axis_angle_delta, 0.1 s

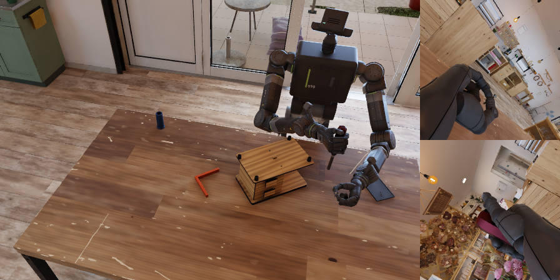R 617 113 1242, 6 96 28, 99 -9 10, 0, tips 67 96 77, 21 34 81, 5 28 68, -11 27 63, -27 37 72. L 702 92 1010, 38 -92 2, -92 -38 -1, 0, tips 19 -41 105, 20 -53 106, 6 -45 63, -10 -43 56, -22 -42 51. Base. Camera 1603 -136 2065, -70 -20 -69, -27 96 -1

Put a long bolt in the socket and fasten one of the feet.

right position: 0.0 0.0 0.1; rotation: -0.99 -0.03 -0.10 0.3; thumb: -0.3 -0.1 0.3; index: 0.0 0.0 -0.6; middle: 0.0 0.2 -0.6; ring: 0.0 0.2 -0.5; little: 0.0 0.1 -0.3
left position: -2.5 -0.2 1.9; rotation: -0.89 -0.41 -0.21 7.2; thumb: 0.2 -1.2 -0.7; index: 0.1 1.1 -0.7; middle: 0.0 0.1 0.0; ring: 0.0 0.0 0.0; little: 0.1 0.1 0.1
base: 0.0 0.0 0.0
